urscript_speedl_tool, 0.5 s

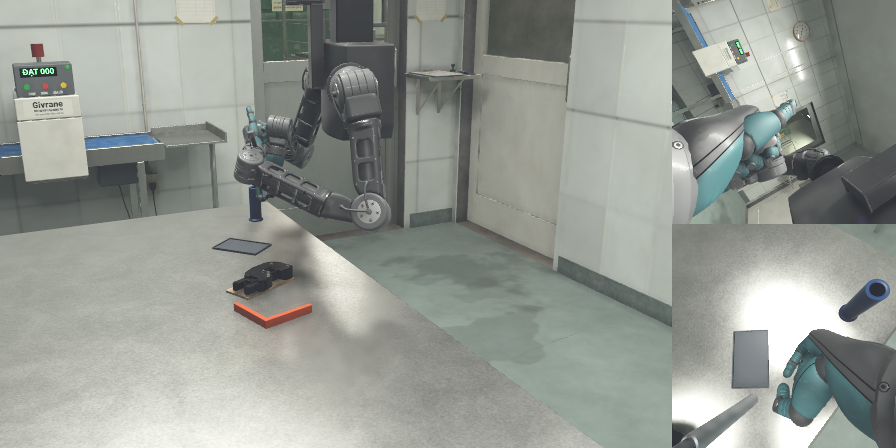R -213 568 2071, 17 65 -74, -52 69 50, 4, tips 18 33 107, 18 60 108, 6 43 74, -10 41 66. L -187 337 2055, 67 -31 68, 73 11 -67, 0, tips 67 -94 80, 22 -33 69, 5 -30 59, -11 -28 55. Base. Camera 700, 0 30 95, 100 1 0

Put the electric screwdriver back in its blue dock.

speedl(in_tool([-0.160, 0.113, -0.018, -0.54, 0.37, 0.24]), a=5) # right
rq_move(245) # right
set_thumb([0.000, 0.000, 0.000]) # right
set_index([0.000, 0.000, 0.000]) # right
set_middle([0.000, 0.000, 0.000]) # right
set_ring([0.000, 0.000, 0.000]) # right
speedl(in_tool([-0.040, -0.197, 0.084, 0.14, 0.02, 0.02]), a=5) # left
rq_move(255) # left
set_thumb([0.000, 0.000, 0.000]) # left
set_index([0.000, 0.000, 0.000]) # left
set_middle([0.000, 0.000, 0.000]) # left
set_ring([0.000, 0.000, 0.000]) # left
set_base([0.000, 0.000, 0.000])
